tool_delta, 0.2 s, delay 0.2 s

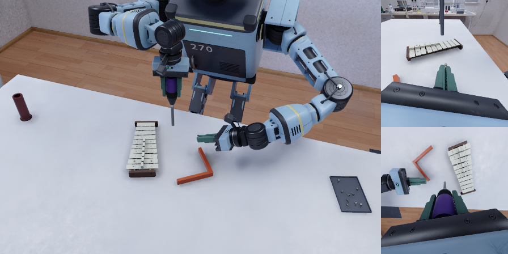R -62 696 953, -1 100 -4, -100 -1 7, 38. L 38 883 928, -88 35 31, 39 20 90, 2. Base. Camera 965, 0 67 75, 100 0 0

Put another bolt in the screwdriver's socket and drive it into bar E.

R500500499500500500464 L530489571503521479498
